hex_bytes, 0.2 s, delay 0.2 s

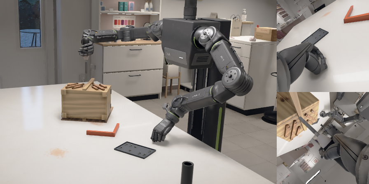R -290 298 1851, -53 17 -83, 84 22 -49, 0, tips 14 41 101, 18 46 104, 4 29 99, -11 39 103, -23 39 91. L 106 625 1487, -16 97 15, 68 0 73, 0, tips 15 -33 89, 16 -45 91, 6 -37 56, -8 -35 50, -18 -34 45. Base. Camera 622, 1 26 97, 100 -4 0

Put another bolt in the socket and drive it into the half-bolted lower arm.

800800800800800800FFF80080080080080080080080080080080080080080080080A7FF7CD800800800FE6800800800800800800800800800800800800800800800800800800
